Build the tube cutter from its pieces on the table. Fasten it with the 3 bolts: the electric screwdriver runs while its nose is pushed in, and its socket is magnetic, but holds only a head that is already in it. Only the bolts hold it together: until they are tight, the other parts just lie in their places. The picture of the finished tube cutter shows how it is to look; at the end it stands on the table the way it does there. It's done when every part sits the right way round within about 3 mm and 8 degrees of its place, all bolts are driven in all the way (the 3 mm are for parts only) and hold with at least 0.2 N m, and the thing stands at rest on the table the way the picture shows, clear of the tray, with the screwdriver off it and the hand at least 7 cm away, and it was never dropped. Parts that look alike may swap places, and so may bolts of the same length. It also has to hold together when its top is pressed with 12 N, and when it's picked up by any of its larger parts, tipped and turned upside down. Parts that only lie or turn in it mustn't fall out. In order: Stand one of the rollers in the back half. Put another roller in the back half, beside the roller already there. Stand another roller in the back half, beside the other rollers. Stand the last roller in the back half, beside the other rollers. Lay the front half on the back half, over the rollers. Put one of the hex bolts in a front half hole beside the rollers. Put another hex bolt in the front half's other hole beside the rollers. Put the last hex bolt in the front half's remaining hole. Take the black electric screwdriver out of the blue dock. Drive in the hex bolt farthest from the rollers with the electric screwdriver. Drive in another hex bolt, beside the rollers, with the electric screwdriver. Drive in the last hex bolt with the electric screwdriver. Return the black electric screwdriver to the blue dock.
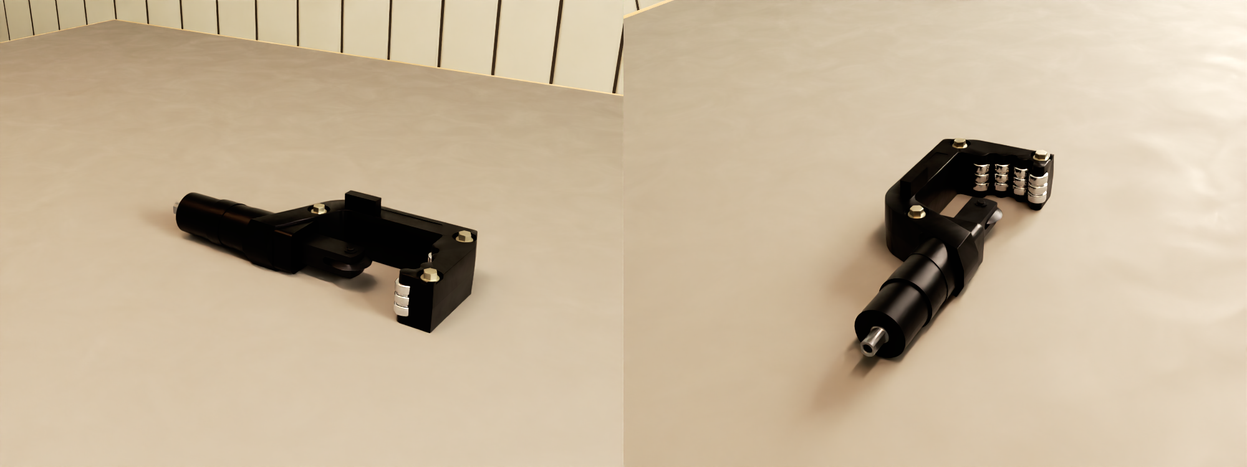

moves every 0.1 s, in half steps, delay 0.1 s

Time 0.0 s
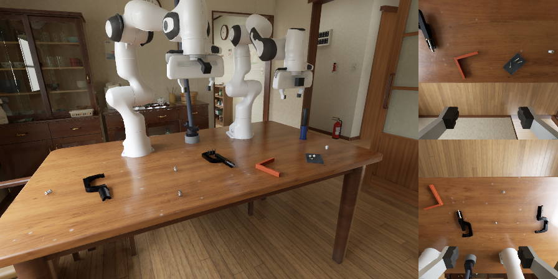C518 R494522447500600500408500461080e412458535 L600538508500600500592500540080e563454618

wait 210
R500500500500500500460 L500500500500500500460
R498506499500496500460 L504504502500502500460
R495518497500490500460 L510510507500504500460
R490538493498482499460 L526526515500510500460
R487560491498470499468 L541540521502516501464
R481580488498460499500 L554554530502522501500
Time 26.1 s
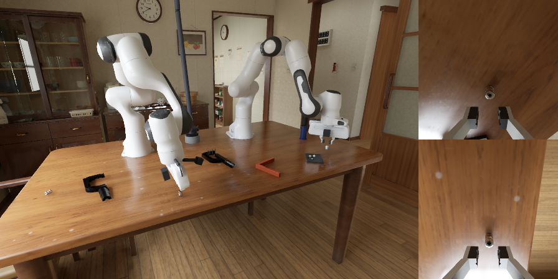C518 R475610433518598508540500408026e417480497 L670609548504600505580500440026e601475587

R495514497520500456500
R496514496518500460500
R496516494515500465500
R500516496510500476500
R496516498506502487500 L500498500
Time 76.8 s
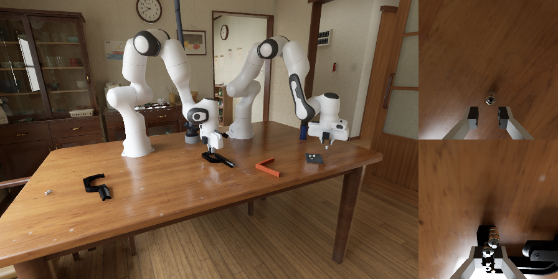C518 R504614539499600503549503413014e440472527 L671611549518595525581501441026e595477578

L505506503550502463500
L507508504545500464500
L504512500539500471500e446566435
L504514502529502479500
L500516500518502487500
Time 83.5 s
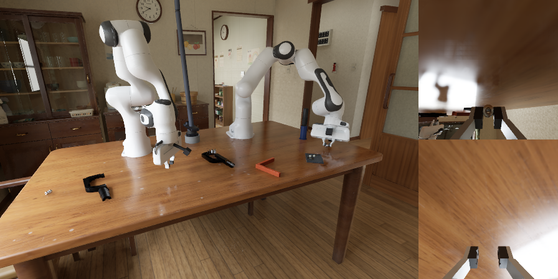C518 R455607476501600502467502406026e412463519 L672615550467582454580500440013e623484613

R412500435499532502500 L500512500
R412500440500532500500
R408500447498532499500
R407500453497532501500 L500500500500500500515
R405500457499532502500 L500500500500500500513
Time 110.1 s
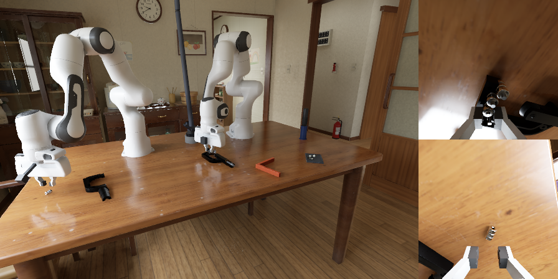C518 R341610442500600500400500509026e376471506 L501613536500600498575499434013e537468585

R494526499500542500500
R496526498499540502500
R499526497499528502500
R498522499500516500500
R500516500
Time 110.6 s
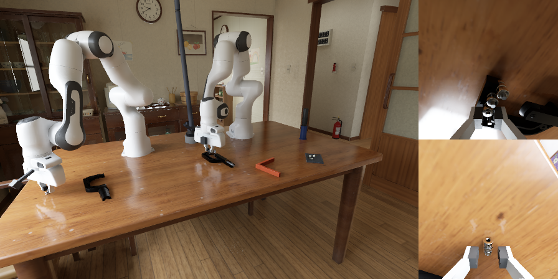C518 R340617442500600500408500540026e376475501 L501613536500600498575499434013e537468585

R500508500498502499474
hold
hold
hold
hold
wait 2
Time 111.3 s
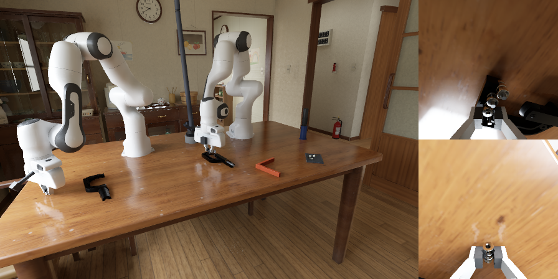C518 R340618442500600499409501542013e375477500 L501613536500600498575499434013e537468585

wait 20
L500500500500500500515
R500494500500498500500 L500500500500500500505
R500490500500492500500 L500498500
R500486500500484500500 L500494500
R499490502502474501500 L505486498500502500500
R500494500500462500500 L517478497500506500500
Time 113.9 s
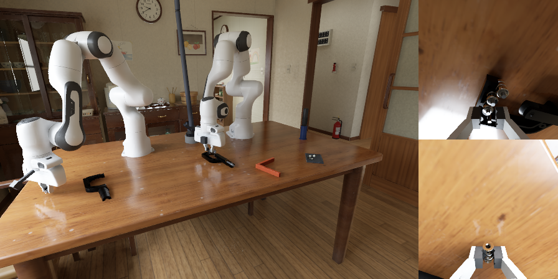C518 R340616442500600499406500534013e375476501 L501612536500600498575499434018e538468585

R500500500500454500500 L534474495499514502500
R500504500500454500500 L554476491499524502500
R500506500500462500500 L575484489499532502500
R500510500498472499500 L592494486499538502500
R500508500498482499500 L602500484498542504500
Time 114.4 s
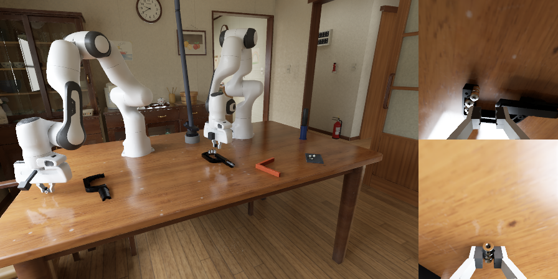C518 R340617442500600500400500497013e373476502 L515607534498600497560499420018e546463589

R499508502 L603500482498542504500
R500504500500498500500 L600498479498542504500
L600498479501542503500
R500500500500500500514 L603500482501542503500
R500500500500500500513 L605500483501542503500
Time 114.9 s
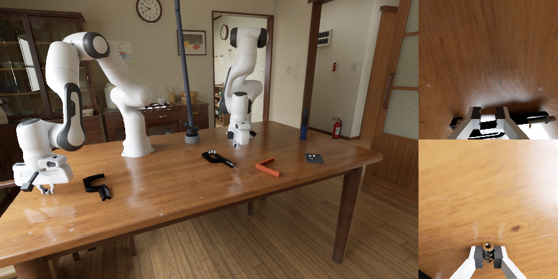C518 R340618442500600500400500491013e371477502 L541607529494600498524499403018e561462588

R500500500497500501500 L605500483501542503500
R503500499491500500500 L603500482500544504500
R502498501483500498500 L603500482500544504500
R499498502470500496500 L604500481501542503500
R499498502462500496500 L599500480501540503500
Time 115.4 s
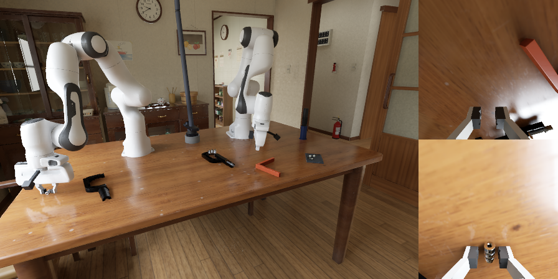C518 R340618442501600491400500491026e369476503 L568607525490599501483500401018e576463589

R500500504458500495500 L596500483501538503500
R499498502454500495500 L592500486501538503500
R497498501454500495500 L593498484501540503500
R499498497458500495500 L595496485501542503500
R499498497469500495500 L600496483502542501500
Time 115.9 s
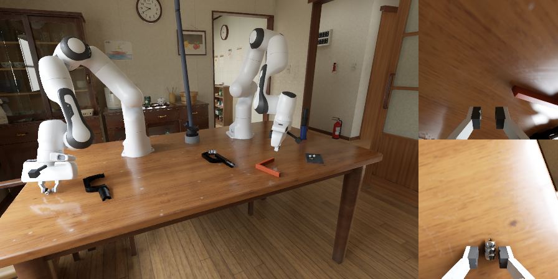C518 R340618443504589455400500490026e344484517 L594607521488599507448500415018e589467590

R500498500479500496474 L603496482502542501500
R500500500487500498500 L606498486502542501500
R500502500 L605500488502540501500
L593500489504536502500
R500500500 L575502489504532502500
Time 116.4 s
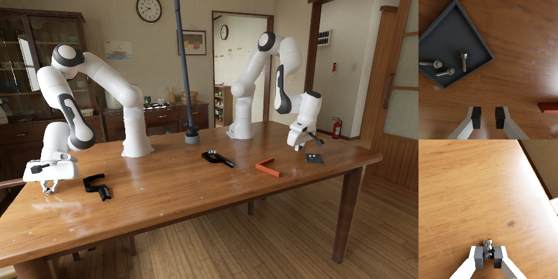C518 R340617443505583444400500491013e332492526 L620606517490599513419500441018e600472590

L554500491500522500500
L532500494500512500500
L515498496501506498500
hold
hold
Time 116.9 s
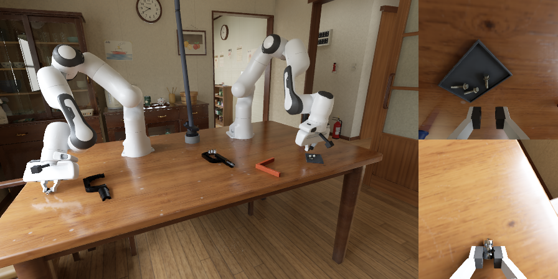C518 R340617443505583444400500491013e332492526 L631606515492598516411500454018e606477590

L500500500
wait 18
R500494500
R500486500
R505470503503500499500
R515458505506502501500
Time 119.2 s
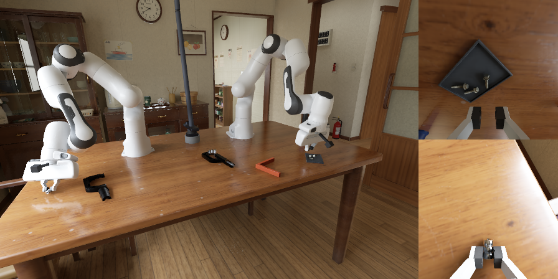C518 R340616443505583444400500491013e333491526 L631606515492598516411500454018e606476589

R530442511513504502500
R548434520517506502500
R563434525523506503500
R576444531529508501500
R587462537529508501500
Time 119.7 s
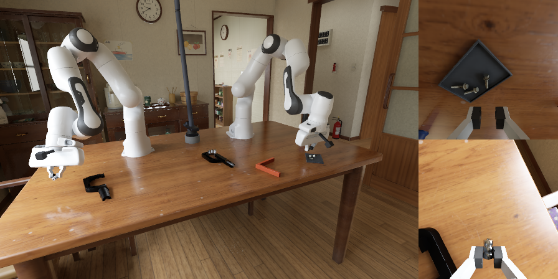C518 R349602447502589454400500495013e352472527 L631606515492598516411500454018e606476589

R594478540529508501500
R594494540527508500500
R588500535525508499500
R588502533525506499500
R597498535528506498500
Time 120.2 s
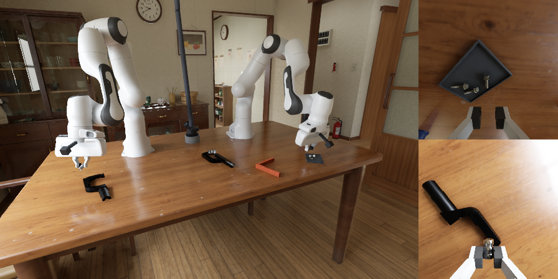C518 R372597457499597475400500504013e385459527 L631606515492598516411500454018e605476589

R603500540528508498500
R606504542529508496500
R604502543529508496500
R603500540529508496500
R602500538528508494500
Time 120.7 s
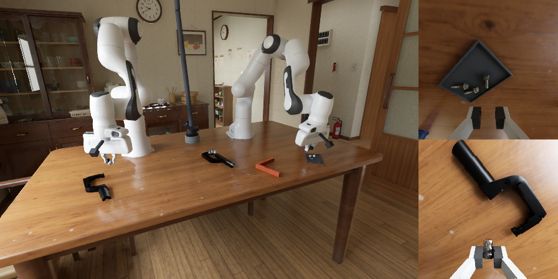C518 R398597467499600499401499512013e398456536 L631606515492598516411500454018e606476589

R601498540528508494500
R603498540528508494500
R605498541528508494500
R606500542529508492500
R608498543529508492500
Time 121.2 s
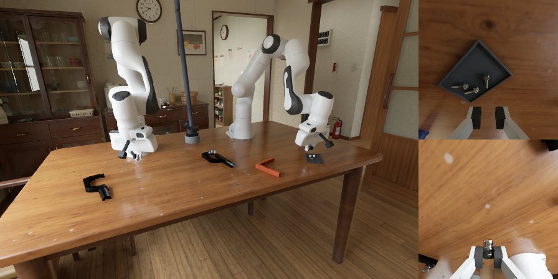C518 R424596477504597522402499520013e404456537 L631606515492598516411500454018e606476589

R611498542529508492500
R611500542528510489500
R609504541528510489500e499516444
R607504540528510489500
R605504540528510489500
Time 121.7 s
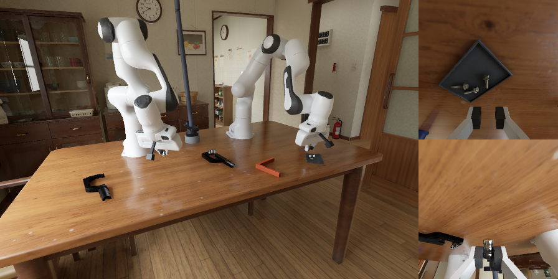C518 R452596489512589544404499528013e406458528 L631606515492598516411500454018e605476589

R604508539528510489500
R597520533526510488500
R590536530527510487500
R578554528525510486500
R568568525524510488500
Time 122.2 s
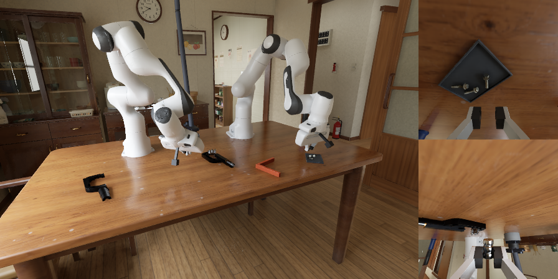C518 R478600498523575563407499536013e407468508 L631606515492598516411500454018e605476589

R555568521519508489500
R539556515513508491500e505570436
R525536508507506495500
R513518502504504497500
R504506500
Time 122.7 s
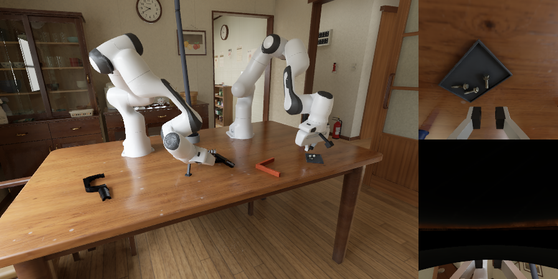C518 R490615503532562572409499541013e410486489 L631606515492598516411500454018e605476589

R501502498
R501502498500500500515
R501502498500500500513
hold
hold
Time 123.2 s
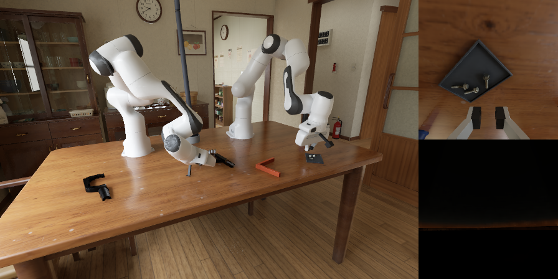C518 R491616503532561572409499542024e410487488 L631606515492598516411500454018e606476589

R500500500496500500500
R500500500492500503500
R500498500483500507500
R500498500470500514500
R500498500457500519500
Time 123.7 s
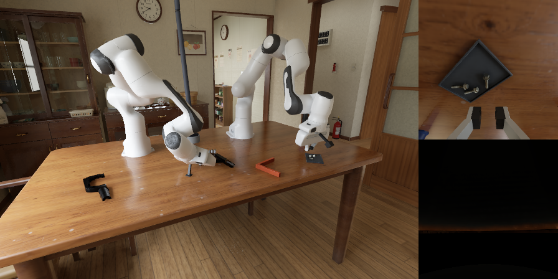C518 R491616503531566568409500542026e412485490 L631606515492598516411500454018e606476589

R499500497448500523500
R497500496444500528500
R499498497442498527500
R501498498443498525500
R500498496449500521500
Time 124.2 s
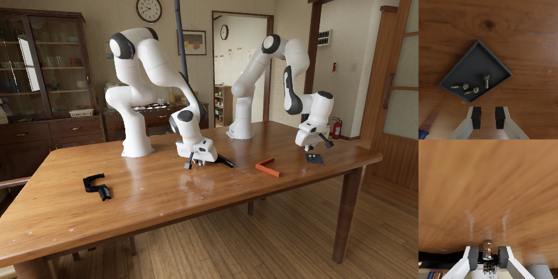C518 R490616502514594532409499542026e426473510 L631606515492598516411500454018e606476589

R502498496460500518500
R500498496471500512500
R501498498480498508474
R498498499
hold
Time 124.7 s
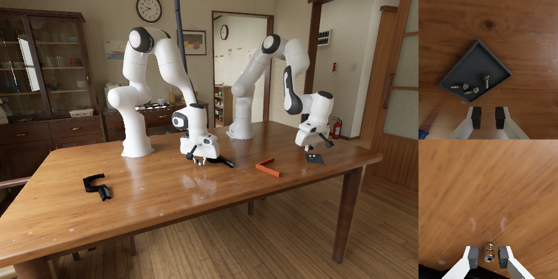C518 R490616501500600502409500542026e438470528 L631606515492598516411500454018e606476589

hold
hold
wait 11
R500496500
R500490500
R504482506
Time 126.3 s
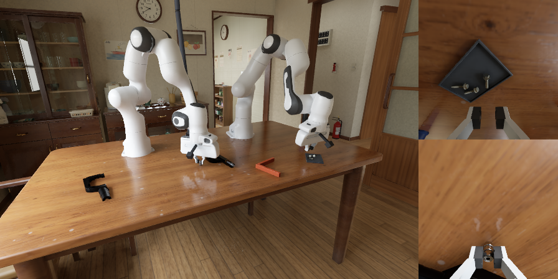C518 R490615501500600501409500542013e438470529 L631606515492598516411500454018e606476589

R505472516
R510468534500498500500
R515468555500496500500
R520474577499496502500
R525478589499494502500
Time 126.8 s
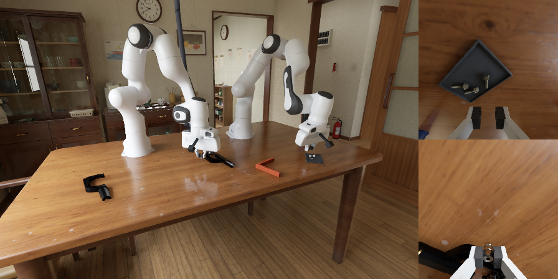C518 R492609508500600501409500540013e433465535 L631606515492598516411500454018e606476589

R525484589500494500500
R524486581501494498500
R520492564
R513500545502496501500
R508506524
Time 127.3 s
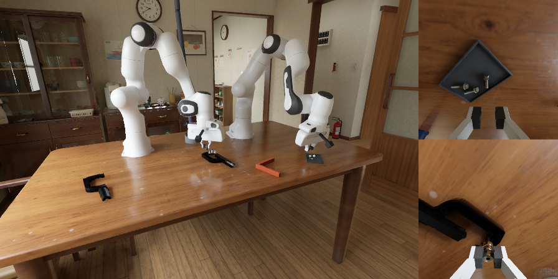C518 R498604529500600500407500537013e432463544 L631606515492598516411500454018e606476589

R504508511
hold
hold
hold
hold
hold
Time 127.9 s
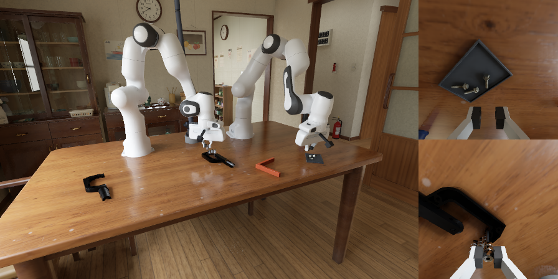C518 R499606532500600500407499536013e433463544 L631606515492598516411500454018e606476589

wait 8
R500500500500500500508
R502502501499500497500
R502506501499500493500
R502508501499500493500
R501508498
hold
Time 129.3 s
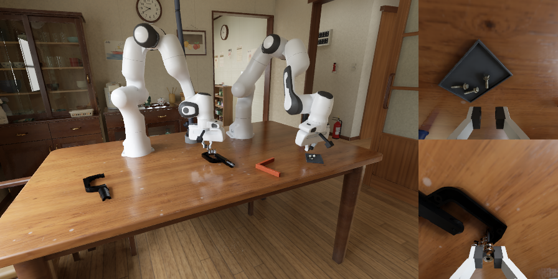C518 R499607532503600500407503536014e434464544 L631606515492598516411500454018e606476589

R500502500
R502502501
R500504500
hold
R500502500
